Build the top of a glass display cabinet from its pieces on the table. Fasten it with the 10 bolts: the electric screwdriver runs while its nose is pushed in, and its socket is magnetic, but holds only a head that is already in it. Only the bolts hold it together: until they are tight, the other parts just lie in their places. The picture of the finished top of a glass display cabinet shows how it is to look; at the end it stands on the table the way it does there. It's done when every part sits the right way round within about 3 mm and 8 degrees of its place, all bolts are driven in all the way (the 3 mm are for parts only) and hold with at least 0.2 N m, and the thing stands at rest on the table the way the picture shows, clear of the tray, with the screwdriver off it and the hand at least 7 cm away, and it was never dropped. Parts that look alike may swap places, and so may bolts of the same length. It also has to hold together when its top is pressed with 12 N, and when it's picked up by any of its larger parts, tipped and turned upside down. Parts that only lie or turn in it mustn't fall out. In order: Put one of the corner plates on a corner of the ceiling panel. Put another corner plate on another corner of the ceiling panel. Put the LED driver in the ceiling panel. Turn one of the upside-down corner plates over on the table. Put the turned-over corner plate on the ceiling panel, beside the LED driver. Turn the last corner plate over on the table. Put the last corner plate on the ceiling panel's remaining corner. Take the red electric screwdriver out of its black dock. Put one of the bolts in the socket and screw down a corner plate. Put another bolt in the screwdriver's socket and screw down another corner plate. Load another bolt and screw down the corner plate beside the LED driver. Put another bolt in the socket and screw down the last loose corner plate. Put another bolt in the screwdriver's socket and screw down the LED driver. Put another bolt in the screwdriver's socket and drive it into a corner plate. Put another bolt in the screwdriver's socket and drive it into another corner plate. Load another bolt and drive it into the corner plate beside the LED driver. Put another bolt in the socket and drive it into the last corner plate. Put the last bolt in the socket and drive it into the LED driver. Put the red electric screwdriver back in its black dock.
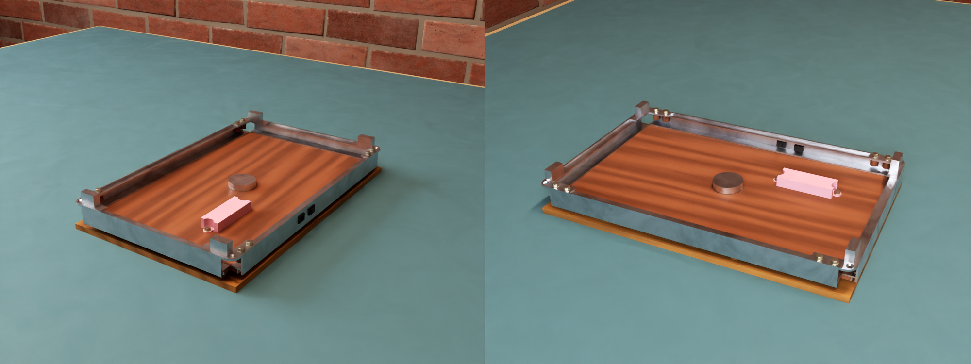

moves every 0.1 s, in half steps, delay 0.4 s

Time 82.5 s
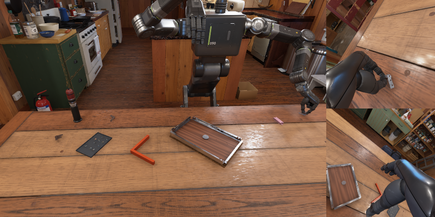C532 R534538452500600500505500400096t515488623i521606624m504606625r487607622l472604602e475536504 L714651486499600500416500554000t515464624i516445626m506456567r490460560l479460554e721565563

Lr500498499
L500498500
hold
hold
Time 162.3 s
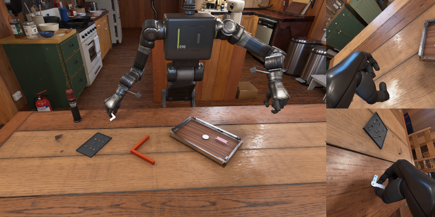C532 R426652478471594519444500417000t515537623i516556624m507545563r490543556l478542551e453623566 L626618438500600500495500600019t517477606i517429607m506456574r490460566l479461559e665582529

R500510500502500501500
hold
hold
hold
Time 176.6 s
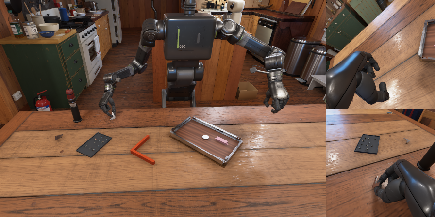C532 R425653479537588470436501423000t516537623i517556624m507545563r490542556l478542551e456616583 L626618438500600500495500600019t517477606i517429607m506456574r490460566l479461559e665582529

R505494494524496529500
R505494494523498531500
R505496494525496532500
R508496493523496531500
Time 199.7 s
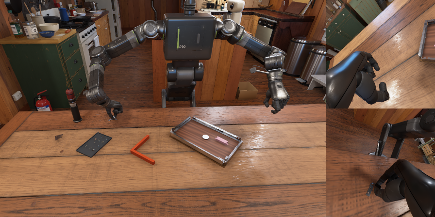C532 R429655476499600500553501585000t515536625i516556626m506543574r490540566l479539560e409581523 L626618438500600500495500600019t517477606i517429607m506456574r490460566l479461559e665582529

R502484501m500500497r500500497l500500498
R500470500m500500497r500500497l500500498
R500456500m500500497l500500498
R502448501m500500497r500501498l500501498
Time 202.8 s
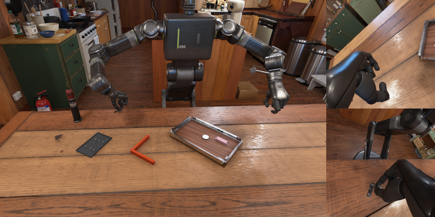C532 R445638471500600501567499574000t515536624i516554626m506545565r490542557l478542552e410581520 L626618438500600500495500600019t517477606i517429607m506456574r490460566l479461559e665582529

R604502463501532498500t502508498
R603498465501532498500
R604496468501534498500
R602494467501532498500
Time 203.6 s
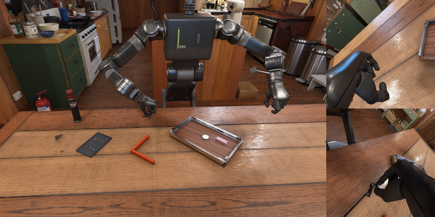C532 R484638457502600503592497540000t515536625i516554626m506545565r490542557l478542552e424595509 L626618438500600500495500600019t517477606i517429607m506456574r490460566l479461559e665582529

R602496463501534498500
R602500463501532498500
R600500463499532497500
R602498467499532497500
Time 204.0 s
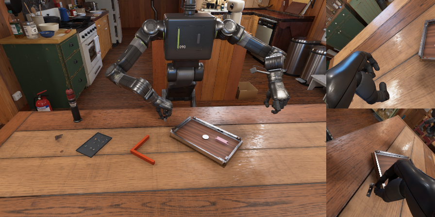C532 R504637450504600504598496519000t515536625i516554626m506545565r490542557l478542552e434600502 L626618438500600500495500600019t517477606i517429607m506456574r490460566l479461559e665582529

R601496466499534497500
R601496464499534497500t501508497
R599498465498534499500
R598498467498532499500
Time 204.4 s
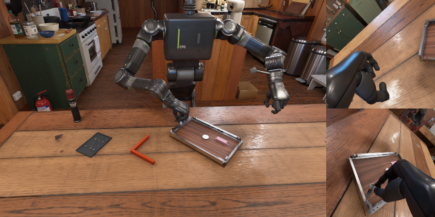C532 R527637442506600503600494494000t515536625i516554626m506545565r490542557l478542552e451605494 L626618438500600500495500600019t517477606i517429607m506456574r490460566l479461559e665582529

R598498467499532497500
R599498465499532497500
R601498466496534498500
R604498468496534498500
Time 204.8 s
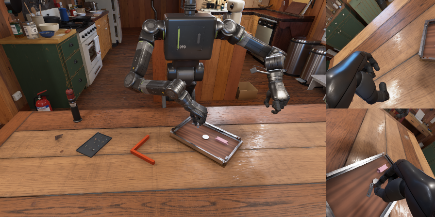C532 R545637436508600503596493474000t515536624i516554626m506545565r490542557l478542552e462607490 L626618438500600500495500600019t517477606i517429607m506456574r490460566l479461559e665582529

R602500471499534497500e589474481
R599500470499532497500e577454468
R588500469498530499500e568442464
R576500472498526499500e567442470
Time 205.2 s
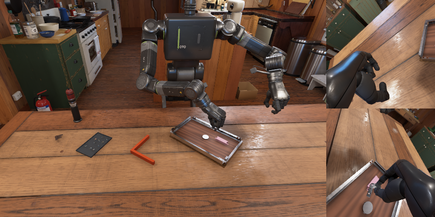C532 R566636429509600501588492453000t515536624i516554626m506545565r490542557l478542552e480606486 L626618438500600500495500600019t517477606i517429607m506456574r490460566l479461559e665582529

R550506479498518499500e549454481
R526518488498510499500e528470489
R505520494
R498512499
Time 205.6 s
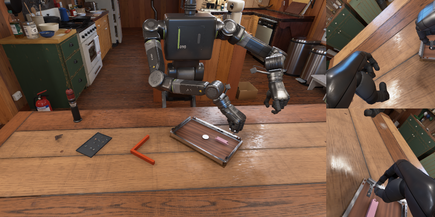C532 R586637423511599498576491436000t515536624i516554626m506545565r490542557l478542552e497598481 L626618438500600500495500600019t517477606i517429607m506456574r490460566l479461559e665582529

hold
hold
hold
Rt500507498
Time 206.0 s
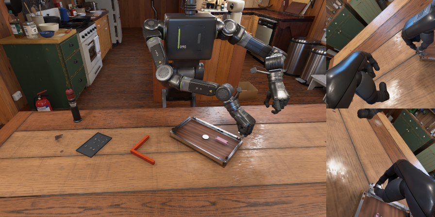C532 R594639420511599497570490429000t515536624i516554626m506545565r490542557l478542552e503592478 L626618438499600500495500600019t517477606i517429607m506456574r490460566l479461559e665582529

hold
hold
hold
Rt501508498
hold
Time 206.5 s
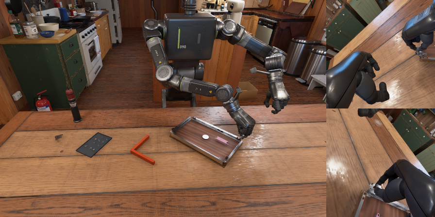C532 R594640420511599497570490429000t515536624i516554626m506545565r490542557l478542552e503592478 L626618438499600500495500600019t517477606i517429607m506456574r490460566l479461559e665582529

hold
hold
hold
Rt501507498
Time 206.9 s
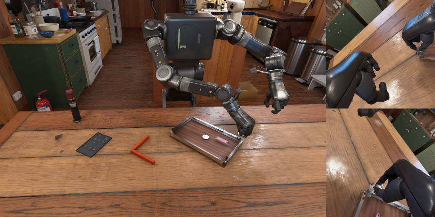C532 R594640420511599497570490429000t515536624i516554626m506545565r490542557l478542552e503592478 L626618438499600500495500600019t517477606i517429607m506456574r490460566l479461559e665582529

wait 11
R497500501
R497510501500502500500e499498497
R495520502501504498500
R493526501e496500498
R494522504499502497500
R496512503t502507498
hold
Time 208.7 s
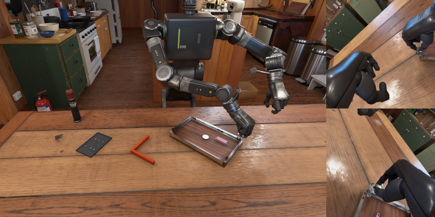C532 R594641420511599497570490429000t515536624i516554626m506545565r490542557l478542552e503592478 L626618438499600500495500600019t517477606i517429607m506456574r490460566l479461559e665582529

hold
hold
hold
R497498501e504492497
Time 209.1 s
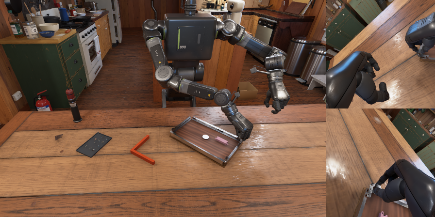C532 R593646420512599497568489428000t515536624i516554626m506545565r490542557l478542552e502593478 L626618437500600500495500600019t517477606i517429607m506456574r490460566l479461559e665582529

R497502501
R497504501e503488495
R499508502t501508498
R500504500e503488493
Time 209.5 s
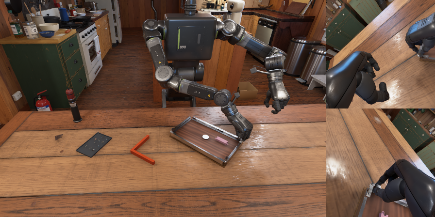C532 R593646420512599497568489428000t515536624i516554626m506545565r490542557l478542552e502593478 L626618438499600500495500600019t517477606i517429607m506456574r490460566l479461559e665582529

R498498504e504502502
R496496503
hold
hold
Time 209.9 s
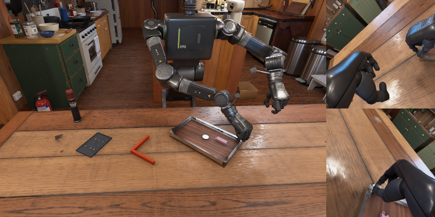C532 R593647420512599496569489428000t515536624i516554626m506545565r490542557l478542552e502591477 L626618438500600500495500600019t517477606i517429607m506456574r490460566l479461559e665582529

hold
hold
hold
R499498502
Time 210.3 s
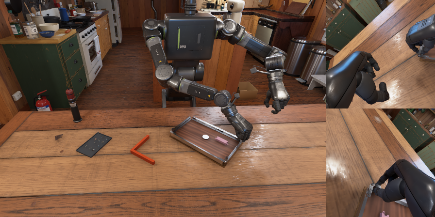C532 R593647420512599497569489428000t515536625i516554626m506545565r490542557l478542552e502591478 L626618437499600500495500600019t517477606i517429607m506456574r490460566l479461559e665582529

R500500504
R502500505
R504500506
R501500507
R499500506
R497500507
R495500506
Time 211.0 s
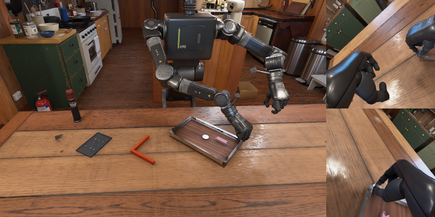C532 R593647420512599496568489428000t515536624i516554626m506545565r490542557l478542552e503592478 L626618438500600500495500600019t517477606i517429607m506456574r490460566l479461559e665582529

R494500508502500501500
R495500506503500504500
R496500505503500504500
R496500503505500504500t501505498i502491497
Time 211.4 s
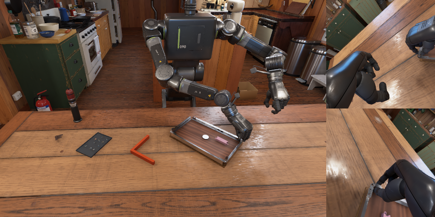C532 R593647421512599496568489428000t514537624i516555626m506545565r490542557l478542552e502592478 L626618437499600500495500600019t517477606i517429607m506456574r490460566l479461559e665582529

R496500503505500504500
R498500504505500504500
R498500504i501491497
Rt501504499
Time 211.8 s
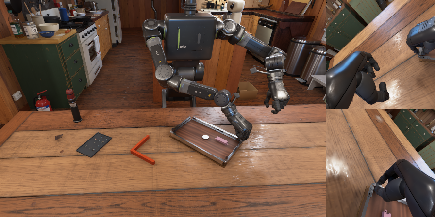C532 R593647421511599498569491428000t515539624i516554626m506545565r490542557l478542552e502592478 L626618437499600500495500600019t517477606i517429607m506456574r490460566l479461559e665582529

hold
hold
hold
hold
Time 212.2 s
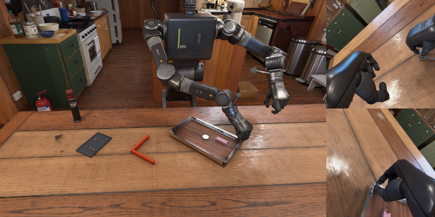C532 R593647421508600500569495428000t515540623i517555626m506545565r490542557l478542552e504591478 L626618437500600500495500600019t517477606i517429607m506456574r490460566l479461559e665582529

Re522540537
hold
hold
hold
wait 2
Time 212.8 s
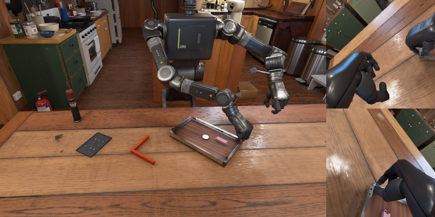C532 R593647421509600501569495428000t515539624i516554626m506545565r490542557l478542552e505593479 L626618437499600500495500600019t517477606i517429607m506456574r490460566l479461559e665582529

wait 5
Rt500503499i501494498
Rt500501500i500498500
Rt500499500i500501500
Rt500498500i500501500
Rt500497500i500502499
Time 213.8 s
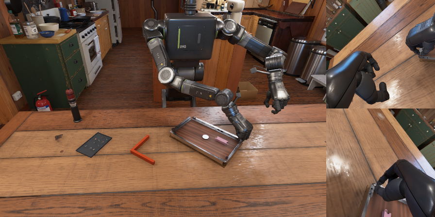C532 R593647421508600501569495428000t515541623i516553626m506545565r490542557l478542552e507596482 L626618438499600500495500600019t517477606i517429607m506456574r490460566l479461560e665582529

Rt500497500i500502499
Rt500494500i499507499m500500501r500500501l500499501
Rt500492501i498510500m500500502r500499505l500498504
Ri498511500m500497505l500498505
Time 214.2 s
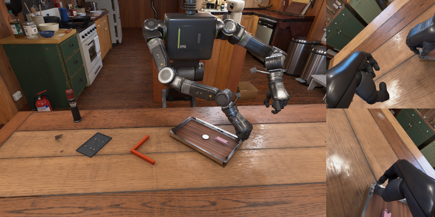C532 R593648422508600501569495428000t515539623i516555626m506545565r490542557l478542552e507596482 L626618438499600500495500600019t517477606i517429607m506456574r490460566l479461560e665582529

Ri499505500m500499507r500499506l500499505
R499492502i500499500r500499504
R497476501t500499500i500498500m500501504r500499503l500500502e493490488
R497456501e484478477
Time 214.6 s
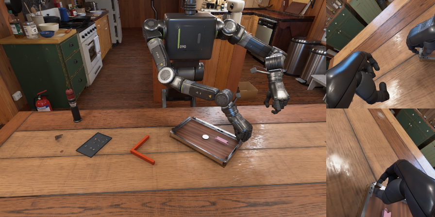C532 R593648421508600501569495428006t515533624i515563625m506545566r490541560l478540555e507596482 L626618438500600500495500600019t517477606i517429607m506456574r490460566l479461560e665582529

R496442500m500500502r500500501e481468471
R497442501e484466473
R497462501
R498484504
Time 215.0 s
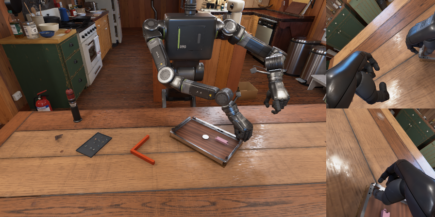C532 R593645421508600501569495428009t515530624i515565625m506543573r490540565l478539559e506595482 L626618438499600500495500600019t517477606i517429607m506456574r490460566l479461560e665582529

hold
R499496502
hold
hold
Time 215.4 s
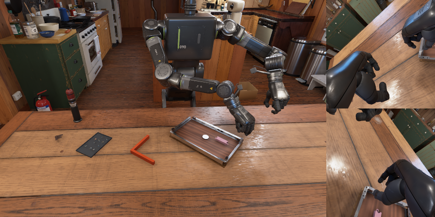C532 R592637421508600500569495427009t515530624i515565625m506543574r490540566l478539559e502590476 L626618438499600500495500600019t517477606i517429607m506456574r490460566l479461560e665582529

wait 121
B500495500
B500486500
B500475500
B499464500
B499454500
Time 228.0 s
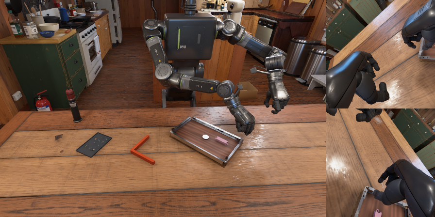C532 R593636421508600501569495428009t515530624i515565625m506543574r490540566l478539559e502590476 L626618438499600500495500600019t517477606i517429607m506456574r490460566l479461560e665582529

B499447500
B499440500
B499436500
B499432500
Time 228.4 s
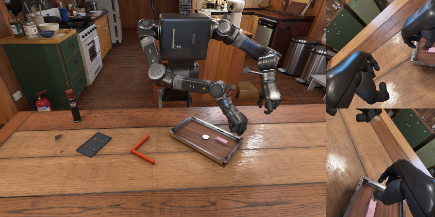C532 R578636421508600501569495428009t515530624i515565625m506543574r490540566l478539559e487590476 L612618437499600500495500600019t517477606i517429607m506456574r490460566l479461560e650582528

B499430500
B499429500
B500431500
B500434500
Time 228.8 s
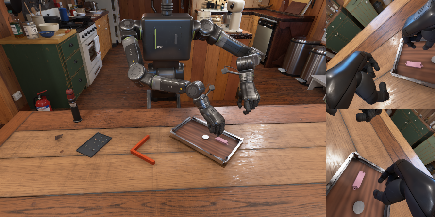C532 R556636420508600501569495428009t515530624i515565625m506543574r490540566l478539559e469590475 L589618436499600500495500600019t517477606i517429607m506456574r490460566l479461560e631582528

B499439499
B499444499
B499451500
B499460501
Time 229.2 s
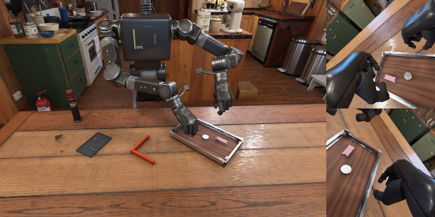C532 R523636418508600501569495428009t515530624i515565625m506543574r490540566l478539559e433590473 L556618434500600500495500600019t517477606i517429607m506456574r490460566l479461560e595582526

B499471500
B500481500
B500492500
hold
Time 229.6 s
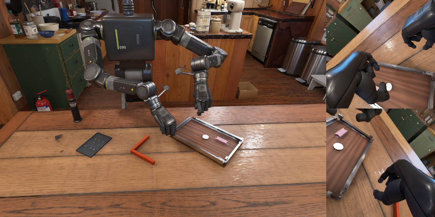C532 R504636418508600501569495428009t515530624i515565625m506543574r490540566l478539559e416590473 L537618434500600500495500600019t517477606i517429607m506456574r490460566l479461560e579582525

hold
hold
hold
hold
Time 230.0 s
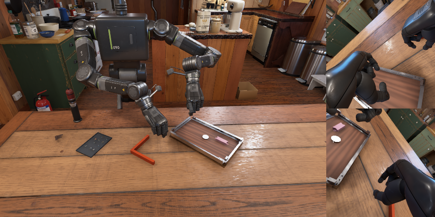C532 R497636417508600501569495428009t515530624i515565625m506543574r490540566l478539559e408590472 L531618433500600500495500600019t517477606i517429607m506456574r490460566l479461560e570582525

hold
hold
hold
hold
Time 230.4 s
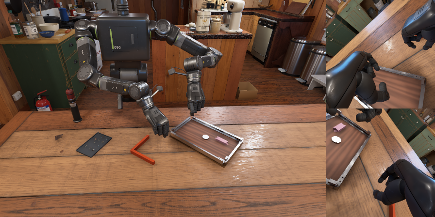C532 R498636417508600501569495428009t515530624i515565625m506543574r490540566l478539559e408590472 L531618433499600500495500600019t517477606i517429607m506456574r490460566l479461560e570582525

hold
hold
hold
hold
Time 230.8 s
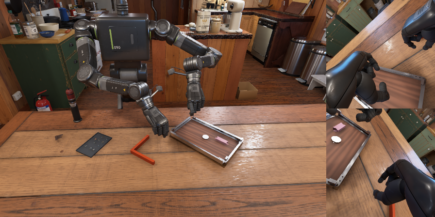C532 R498637417508600501569495428009t515530624i515565625m506543574r490540566l478539559e408590472 L531618433499600500495500600019t517477606i517429607m506456574r490460566l479461560e570582525

R499496502
R498476504e496484489
R495456502499498502500t500497500i500502500e490468480
R479454501498490508500i500503500e479456470
R461472499498482517500t500497500e474454470
R448488497498476523500e471452473
R442496497497472525500e474452476
